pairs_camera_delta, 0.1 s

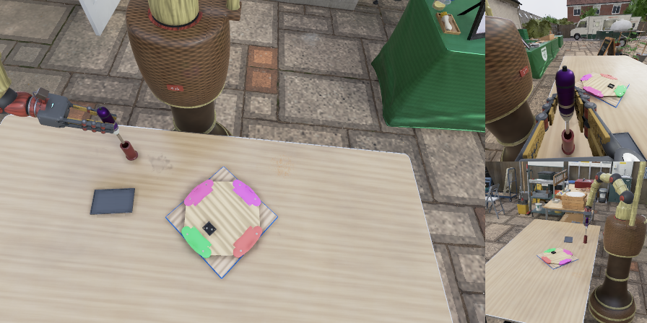R -445 -132 834, 90 17 39, 3 89 -45, 34. Base. Camera 959, 8 -44 -89

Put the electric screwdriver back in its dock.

position x=+0 y=+0 z=+0 rotation rx=+0.0 ry=+0.1 rz=-0.2 grip=-13 | base forward=+0 left=+0 turn_left=+0.0
